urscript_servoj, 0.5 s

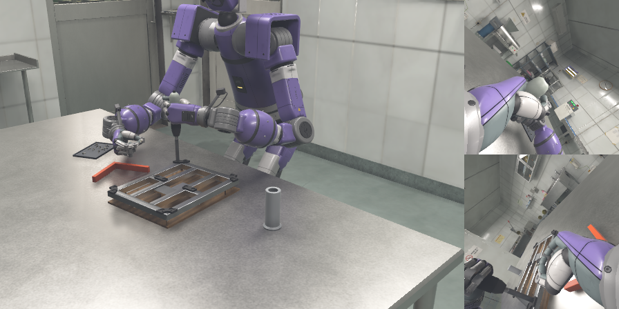R joints 50 15 -20 78 102 -57 11, 522 25 97, -33 94 -3, 94 33 -11, 0, tips 18 38 106, 20 51 108, 7 43 71, -10 41 63. L joints 31 26 -4 116 104 -54 26, 431 52 221, -25 -97 3, -97 25 -4, 0, tips 35 -64 103, 20 -38 67, 6 -37 67, -9 -34 62. Torso joints 385. Base. Camera 1412 1287 636, -67 -65 -35, -69 72 -1
servoj([0.8771, 0.2631, -0.3567, 1.3618, 1.7858, -0.9961, 0.1884]) # right
rq_move(255) # right
set_thumb([0.018, 0.038, 0.106]) # right
set_index([0.020, 0.051, 0.108]) # right
set_middle([0.007, 0.043, 0.071]) # right
set_ring([-0.010, 0.041, 0.063]) # right
servoj([0.5459, 0.4472, -0.0670, 2.0294, 1.8117, -0.9487, 0.4586]) # left
rq_move(255) # left
set_thumb([0.035, -0.064, 0.103]) # left
set_index([0.020, -0.038, 0.067]) # left
set_middle([0.006, -0.037, 0.067]) # left
set_ring([-0.009, -0.034, 0.062]) # left
set_torso([0.385])
set_base([0.000, 0.000, 0.0000])

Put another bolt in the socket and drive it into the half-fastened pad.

servoj([0.8788, 0.2634, -0.3571, 1.3601, 1.7853, -0.9972, 0.1877]) # right
set_thumb([0.018, 0.040, 0.105]) # right
set_index([0.020, 0.049, 0.107]) # right
servoj([0.5404, 0.4393, -0.0680, 2.0150, 1.8192, -0.9514, 0.4494]) # left
set_thumb([0.035, -0.066, 0.102]) # left
set_index([0.021, -0.047, 0.058]) # left
set_middle([0.005, -0.047, 0.059]) # left
set_ring([-0.010, -0.043, 0.051]) # left
